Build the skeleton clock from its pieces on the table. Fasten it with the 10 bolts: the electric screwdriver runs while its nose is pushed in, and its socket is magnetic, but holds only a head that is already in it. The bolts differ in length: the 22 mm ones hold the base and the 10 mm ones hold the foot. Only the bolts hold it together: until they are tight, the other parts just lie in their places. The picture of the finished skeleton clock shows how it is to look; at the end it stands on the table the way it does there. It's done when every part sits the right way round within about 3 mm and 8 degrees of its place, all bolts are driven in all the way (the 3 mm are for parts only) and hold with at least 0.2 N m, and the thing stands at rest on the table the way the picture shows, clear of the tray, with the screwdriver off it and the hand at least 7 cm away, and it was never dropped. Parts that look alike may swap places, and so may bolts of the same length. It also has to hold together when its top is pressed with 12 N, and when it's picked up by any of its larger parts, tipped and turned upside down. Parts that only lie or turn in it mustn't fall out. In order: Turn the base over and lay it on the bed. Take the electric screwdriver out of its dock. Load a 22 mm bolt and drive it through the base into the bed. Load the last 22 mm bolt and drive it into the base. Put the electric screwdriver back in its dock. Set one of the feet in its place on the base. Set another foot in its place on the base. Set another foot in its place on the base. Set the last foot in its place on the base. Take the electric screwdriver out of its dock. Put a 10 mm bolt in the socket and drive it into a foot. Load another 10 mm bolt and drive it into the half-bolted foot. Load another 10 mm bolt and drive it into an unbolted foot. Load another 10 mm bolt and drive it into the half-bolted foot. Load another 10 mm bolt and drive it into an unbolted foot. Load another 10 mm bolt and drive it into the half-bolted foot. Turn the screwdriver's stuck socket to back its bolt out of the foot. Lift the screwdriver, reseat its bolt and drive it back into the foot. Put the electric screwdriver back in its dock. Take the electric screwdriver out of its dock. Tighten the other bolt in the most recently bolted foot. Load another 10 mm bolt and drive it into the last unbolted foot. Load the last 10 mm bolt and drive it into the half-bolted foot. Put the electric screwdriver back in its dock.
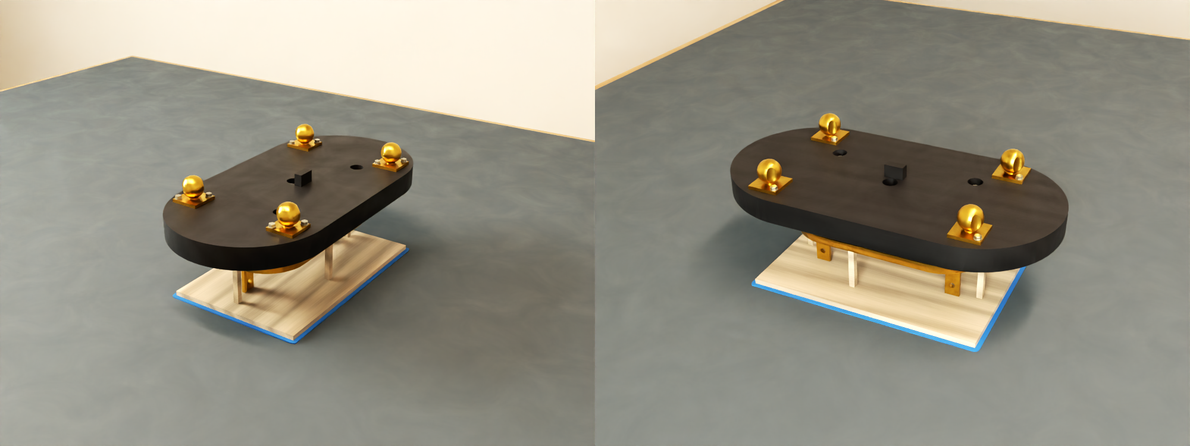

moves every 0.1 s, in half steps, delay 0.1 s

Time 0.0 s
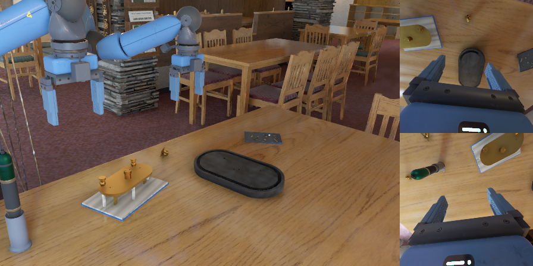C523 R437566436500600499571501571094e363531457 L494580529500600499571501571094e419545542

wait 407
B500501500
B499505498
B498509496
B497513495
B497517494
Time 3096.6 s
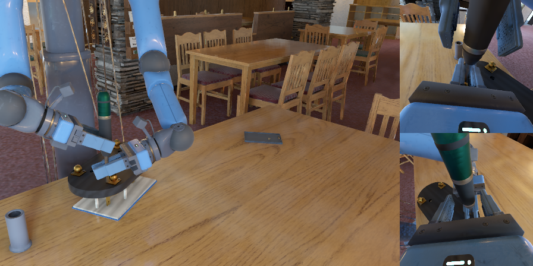C523 R448589455579549537545493411062e371571507 L439606449413525458458506591014e467560543

L502498498500480500500
L502498498500480502500
L502500498500480502500
L502500498500480502500
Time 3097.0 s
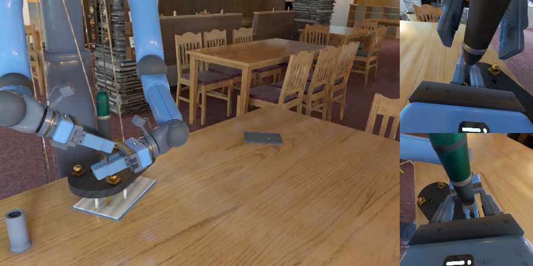C523 R448589455579549537545493411062e371571507 L440606448419525446446506584014e463565551

L502500498502482500500
L502500498502482500500
L502500498500480502500
L502498500500480502500
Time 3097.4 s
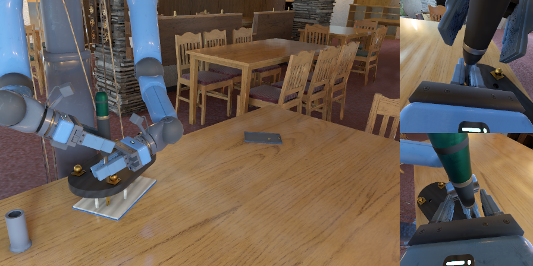C523 R448589455579549537545493411062e371571507 L440606447428525436435506576014e460568558

L502498500500480502500
L502500500502480502500
L504500499502482500500
L504500499500482500500
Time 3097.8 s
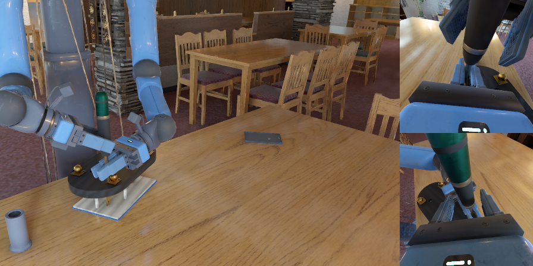C523 R448589455579549537545493411062e371571507 L441606446438525425424505565014e457570564

L504500499500480502500
L504500501500480502500
L504500501502480500500
L504500501502482500500
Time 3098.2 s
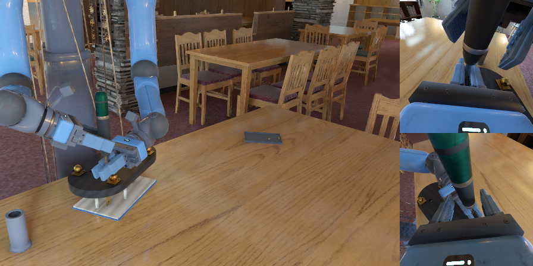C523 R448589455579549537545493411062e371571507 L442606445450524417415505553014e455572569

L504500501502482502500
L502500502500488502500
L501500504
hold
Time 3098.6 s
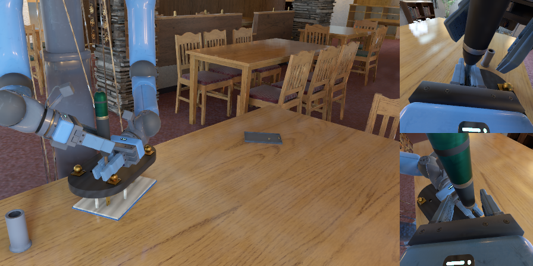C523 R448589455579549537545493411062e371571507 L443606445460524412409505542014e454573573

hold
L498500502502498500500
hold
hold
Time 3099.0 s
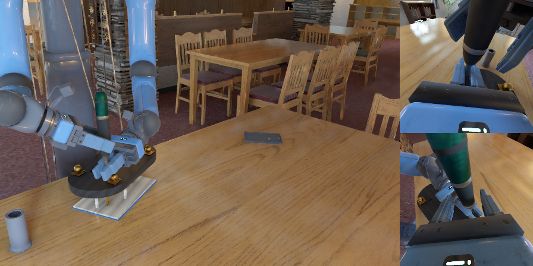C523 R448589455579549537545493411062e371571507 L443606445461525411409505541014e453573574

hold
L501500504500500502514
L499500504500500502510
hold
